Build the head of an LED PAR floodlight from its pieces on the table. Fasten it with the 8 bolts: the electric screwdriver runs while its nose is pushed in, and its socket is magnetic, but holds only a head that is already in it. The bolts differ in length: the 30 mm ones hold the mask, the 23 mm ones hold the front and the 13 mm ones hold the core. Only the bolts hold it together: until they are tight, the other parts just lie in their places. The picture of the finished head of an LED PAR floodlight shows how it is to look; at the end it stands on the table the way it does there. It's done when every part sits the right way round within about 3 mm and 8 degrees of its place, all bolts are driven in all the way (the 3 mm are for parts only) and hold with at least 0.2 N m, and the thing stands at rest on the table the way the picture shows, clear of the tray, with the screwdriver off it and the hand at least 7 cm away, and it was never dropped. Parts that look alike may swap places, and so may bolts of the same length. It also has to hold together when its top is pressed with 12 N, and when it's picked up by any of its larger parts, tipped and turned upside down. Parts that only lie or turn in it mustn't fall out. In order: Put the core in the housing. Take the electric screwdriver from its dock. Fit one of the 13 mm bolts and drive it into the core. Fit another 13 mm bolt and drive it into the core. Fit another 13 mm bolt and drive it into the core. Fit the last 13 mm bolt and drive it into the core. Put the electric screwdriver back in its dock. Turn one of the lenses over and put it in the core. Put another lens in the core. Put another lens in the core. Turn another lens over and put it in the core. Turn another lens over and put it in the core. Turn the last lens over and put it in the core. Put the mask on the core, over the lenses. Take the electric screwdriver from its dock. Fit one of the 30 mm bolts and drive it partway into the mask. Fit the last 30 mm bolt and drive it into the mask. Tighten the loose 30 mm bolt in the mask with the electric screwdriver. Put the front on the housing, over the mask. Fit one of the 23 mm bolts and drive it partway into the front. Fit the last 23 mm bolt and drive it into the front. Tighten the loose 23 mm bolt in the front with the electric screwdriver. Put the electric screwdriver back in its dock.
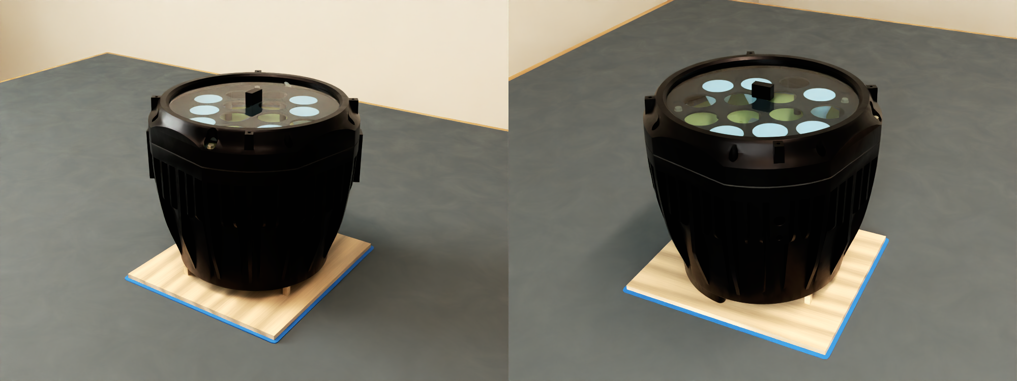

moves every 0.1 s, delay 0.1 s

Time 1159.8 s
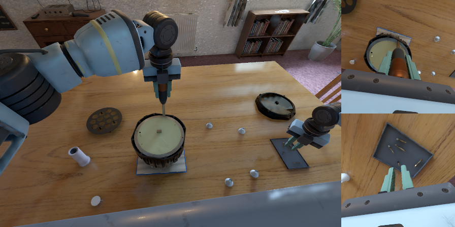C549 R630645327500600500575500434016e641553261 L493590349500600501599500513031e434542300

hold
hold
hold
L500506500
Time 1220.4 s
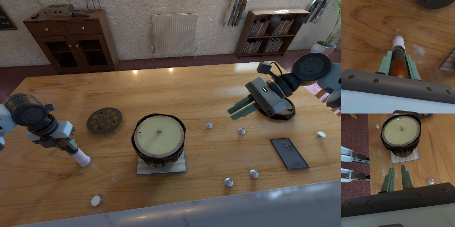C549 R548592328429570491487500599016e636550273 L404627317499600501599500512031e364559252

hold
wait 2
L499500500500500500524
hold
hold
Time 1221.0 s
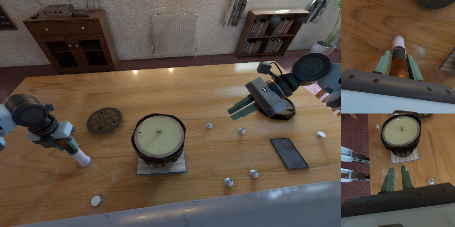C549 R548592328429570490487500599016e636550273 L404628317500600501599500512046e364559252

hold
L501500500
hold
hold
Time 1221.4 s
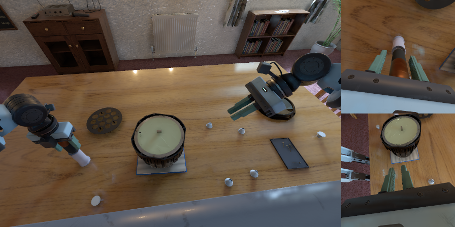C549 R548592328429570490487500599016e636550273 L404628317500600501599500512055e364559252

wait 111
R500500500500500500532
R500504502500500499500 L500497500
R500510505500500496500 L499491500
R501518510501500493500 L499483501
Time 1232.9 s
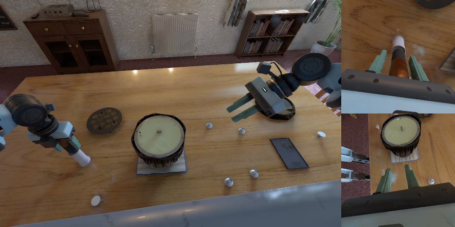C549 R548592328430570491487500599039e636550273 L404627317500600501599500512055e364559252

R501524516502500490500 L500476501
R502533522502500487500 L500469500
R502540527502500484500e479504527 L500464500e498484500
R502542529502501483500 L500465500
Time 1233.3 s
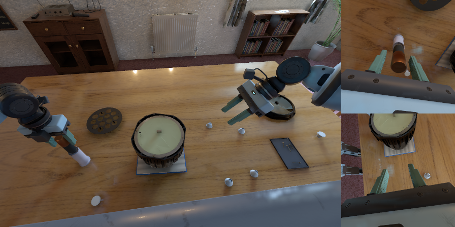C549 R549603335441580492487500599048e631553280 L404617317500600501599500512055e363556251

R501540529502501482500 L501470500
R501542529502500481500 L501479499
R502542530503500481500 L501486499
R502542530503500482500e464507527 L500494499
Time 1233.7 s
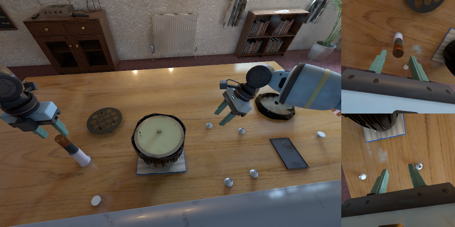C549 R549621348464593494487501599048e619556293 L404604317500600501599500512055e363551251

R502541530503500482500
R502535527503500484500
R502531521502501486500 L500500500
R502523516502501490500
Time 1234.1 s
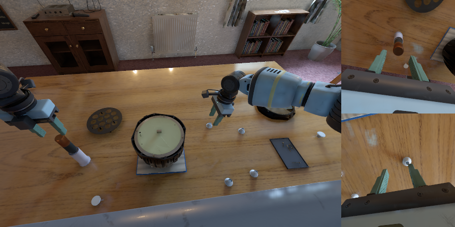C549 R550639360489599497487501599048e602560304 L404602317500600501599500512055e363550251

R501516511502500493500
R501509506501500496500
hold
hold
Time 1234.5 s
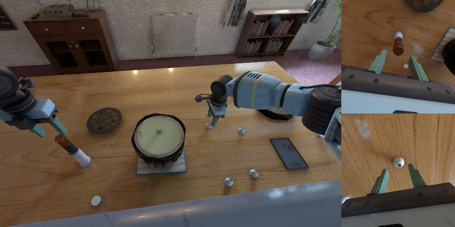C549 R551647365500600499488501599048e593564308 L404602317500600501599500512055e363550251

R500500501
hold
hold
hold
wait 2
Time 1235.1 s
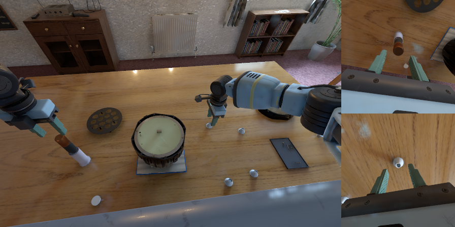C549 R551647366500600499488501599048e593564308 L404602317500600501599500512055e363550251

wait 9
R500501500
R500505500
R499509500
R499512500
R500515500
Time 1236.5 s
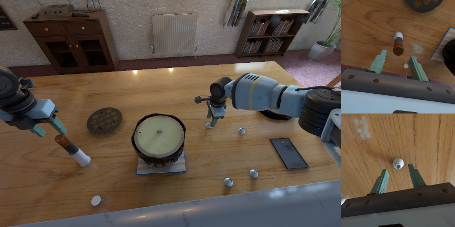C549 R551649366500600499488501599048e592565308 L404602317500600501599500512055e362550251

R501517500
R501516500e494506500
R500513500
R499508500
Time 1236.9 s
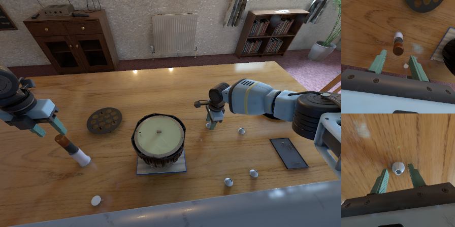C549 R551657366500600499488501599048e590569308 L404602317500600501599500512055e362550251

R500505499
R501502500
R501501500
hold
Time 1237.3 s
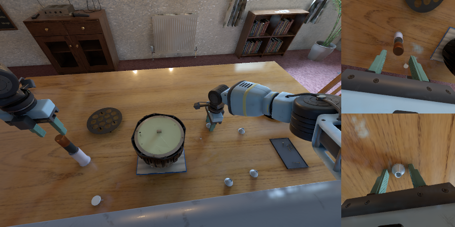C549 R551658366500600499488501599048e589570308 L404602317500600501599500512055e363550251

R500500500500500500460
R500500500500500500460
R500500500500500500460
R500500500500500500465
hold
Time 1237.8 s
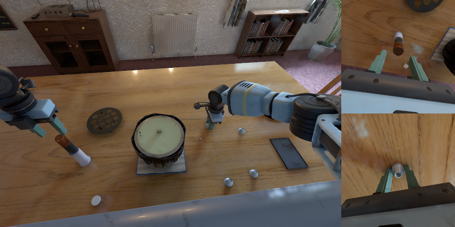C549 R551658366500600499488501599031e589570308 L404602317500600501599500512055e363550251

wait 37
L501500500500500500491
R500497500 L505499502501501498500
R499494500 L511497504502502495500
R497488500500500502500 L519495505503503491500
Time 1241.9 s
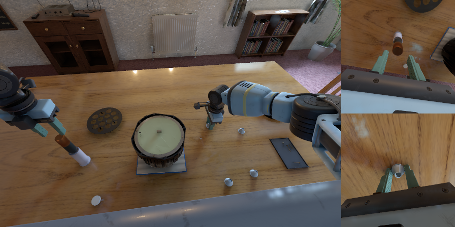C549 R551658366500600499488501599031e589570308 L405602317501600501599499512046e363550251

R494482499501499504500 L528494506505505487500
R488476496501498508500 L538490509507506482500
R482472492501497513500 L545485511508507479500
R474469488502496519500e528490490 L550482512509509477500
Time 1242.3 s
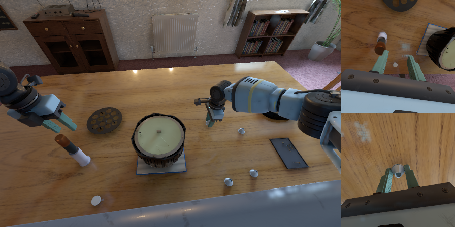C549 R548650365494600500487499599031e594566307 L417599320520598508598479504046e363552252

R468466484503495524500 L553481511510509476500e503506505
R464463482504495527500 L552482510510509476500
R462462481504495528500 L551482510509509476500
R461464480503494529500 L551484511509509475500
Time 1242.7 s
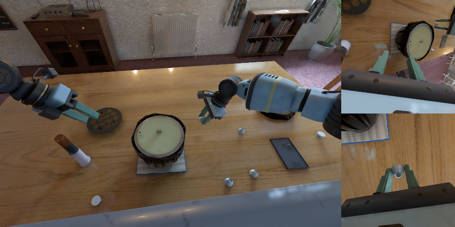C549 R535635359462592504482489598031e606563301 L439591325554583516584448486046e364555254

R461464481503494529500 L551483511510508475500
R462464483504494529500 L549483510510508476500e513522513
R462463484504494529500 L546483507509508477500
R463463485504494529500e500523491 L540484505508507479500
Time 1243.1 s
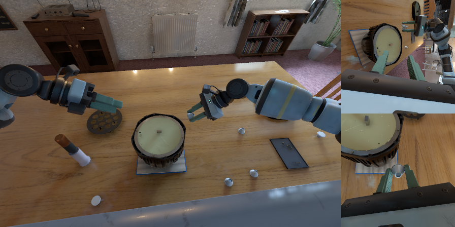C549 R518619350427568503481475595031e613569295 L461584329582555517557425467046e370564260

R463463484504494529500 L534485504507506482500
R464462483504495529500 L525489503505504487500
R466460482504495529500 L516492502503503491500
R468460481504494529500e479535491 L508496501
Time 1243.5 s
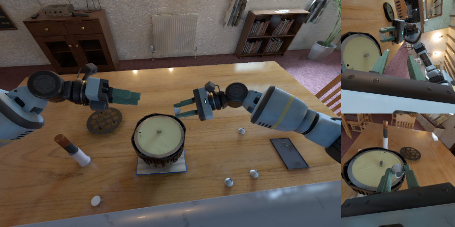C549 R502602343405531499486462591031e611580291 L477577331594530513533417455046e377574265

R469460482503494528500 L503499501
R474463484503495525500e468539489 L500500500501500500500
R479470485502496521500
R485477488502497516500e472529489 L500500500
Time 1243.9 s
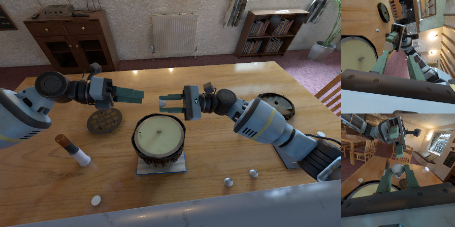C549 R489585336401492491496453588031e600596287 L479577332596526512529416453046e379576266

R490485491502498511500
R495494495500499506500
R498498499
R500500500500500500500
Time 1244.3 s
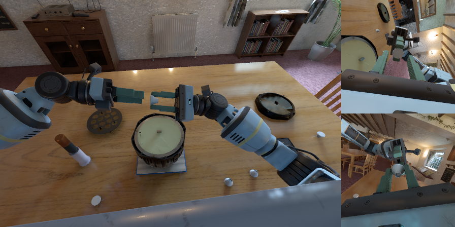C549 R485578331404475487502451587031e591604284 L479577332596526512529416453046e379576266

R500500500
hold
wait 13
L503501499
L507502499500499499500
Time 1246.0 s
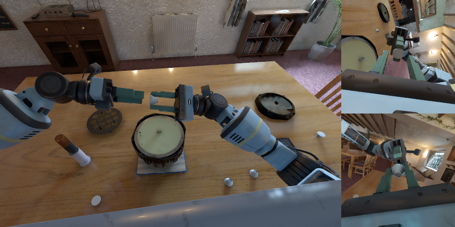C549 R484578332404475487502451587031e591604284 L479577332596526512529416453046e379576266

L510503500
L512503500500499499500
L512503500
L511504500501499499500
